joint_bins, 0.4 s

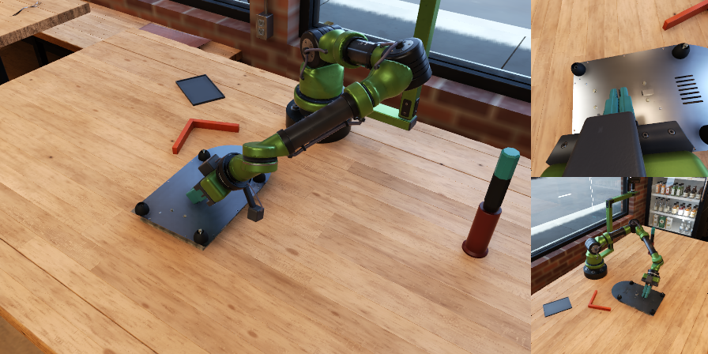R joints -64 71 -71 103 12 56 64, 425 -39 44, 6 -71 -71, -100 -9 0, 6. Camera 968 527 720, -63 -45 -63, -58 81 0

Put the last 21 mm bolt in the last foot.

143 92 137 126 106 129 126 0
